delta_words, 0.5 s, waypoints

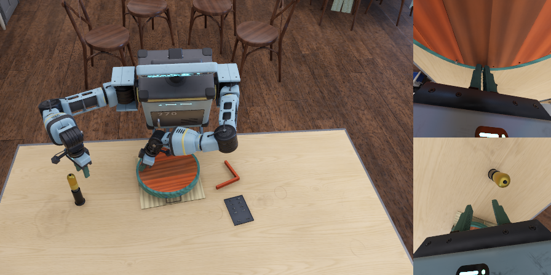R -492 1248 1008, 0 100 1, -77 -1 64, 44. L -277 1398 1158, -44 90 -4, 1 -4 -100, 6. Base. Camera 1495, 2 71 70, 100 -3 0

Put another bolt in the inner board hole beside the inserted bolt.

R away 1 tipaway 0 L right 2 down 2 close 6 B500500500
